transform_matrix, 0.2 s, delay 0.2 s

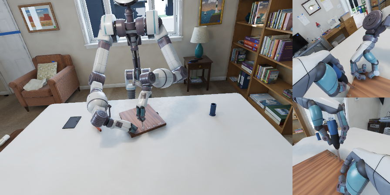R 671 6 27, -56 32 -77, 50 87 0, 0, tips 24 44 133, 27 73 135, 9 55 93. L 683 90 134, 4 -3 -100, -98 17 -4, 20, tips 21 -37 153, 33 -80 154, 8 -74 154. Base. Camera 1546 199 760, -87 -7 -49, -4 100 -9
right matrix: -0.665 0.498 -0.556 0.671 0.383 0.867 0.318 0.006 0.641 -0.002 -0.768 0.027; gripper: 0.000; thumb: 0.024 0.044 0.133; index: 0.027 0.073 0.135; middle: 0.009 0.055 0.093
left matrix: -0.171 -0.985 0.036 0.683 -0.985 0.170 -0.028 0.090 0.022 -0.040 -0.999 0.134; gripper: 0.020; thumb: 0.021 -0.037 0.153; index: 0.033 -0.080 0.154; middle: 0.008 -0.074 0.154
base: 0.000 0.000 0.000

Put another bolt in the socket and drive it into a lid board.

right matrix: -0.665 0.498 -0.557 0.672 0.383 0.867 0.318 0.006 0.641 -0.002 -0.768 0.027; middle: 0.009 0.055 0.092
left matrix: -0.171 -0.985 0.033 0.683 -0.985 0.171 -0.026 0.090 0.020 -0.037 -0.999 0.129; gripper: 0.005; thumb: 0.026 -0.067 0.143; index: 0.030 -0.057 0.145; middle: 0.009 -0.068 0.151
